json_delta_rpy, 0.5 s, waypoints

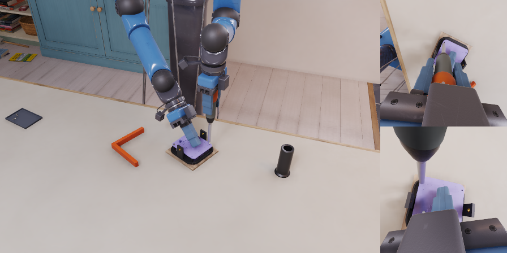R 468 221 52, 36 61 -71, 93 -14 35, 0. L 439 260 185, 0 0 -100, 98 -19 0, 37. Base. Camera 1295 471 807, -74 -24 -62, -31 95 0

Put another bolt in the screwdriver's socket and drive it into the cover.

{"right": {"position": {"x": 0.5, "y": 1.0, "z": -1.1}, "rotation": {"roll": 0.0, "pitch": 0.1, "yaw": 0.0}, "grip": 0.02}, "left": {"position": {"x": 2.1, "y": 0.5, "z": -0.1}, "rotation": {"roll": 0.1, "pitch": -0.1, "yaw": 0.0}, "grip": 0.29}}
